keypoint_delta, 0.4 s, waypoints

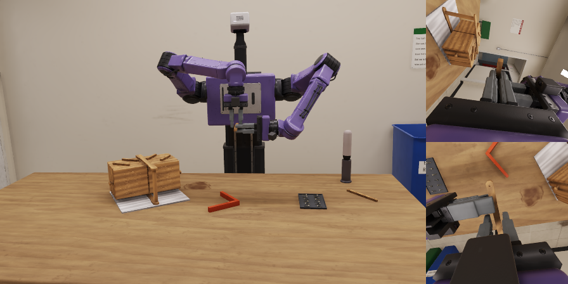R 85 275 1571, -1 100 0, -99 -1 12, 24. L 91 286 1533, -99 0 12, 0 -100 1, 8. Base. Camera 1324, -1 21 98, 100 4 0

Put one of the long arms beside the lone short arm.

R500500500477500503524500497 L500500500500508500500492500 B500500500
